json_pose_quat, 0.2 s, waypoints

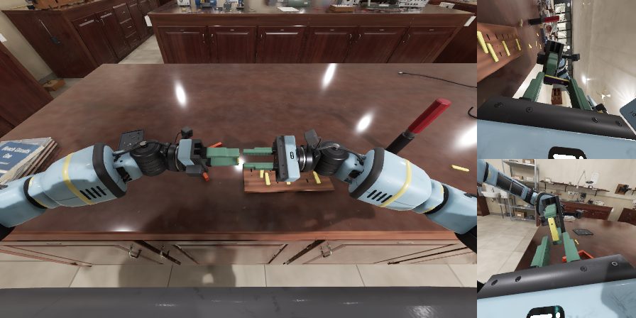R 475 -25 177, 0 100 0, 94 0 34, 26. L 469 9 190, 0 -100 0, -34 0 94, 48. Base. Head 0 50. Camera 207 0 497, 64 0 -77, 0 -100 0
{"right": {"position": [0.475, -0.025, 0.177], "rotation": [0.407, -0.405, -0.579, -0.579], "gripper": 0.026}, "left": {"position": [0.469, 0.009, 0.190], "rotation": [0.697, 0.696, -0.123, 0.122], "gripper": 0.048}, "base": [0.000, 0.000, 0.000], "head": [-0.002, 0.873]}

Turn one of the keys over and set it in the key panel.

{"right": {"position": [0.474, -0.019, 0.178], "rotation": [0.406, -0.406, -0.578, -0.580]}, "left": {"position": [0.469, 0.010, 0.190], "gripper": 0.044}}
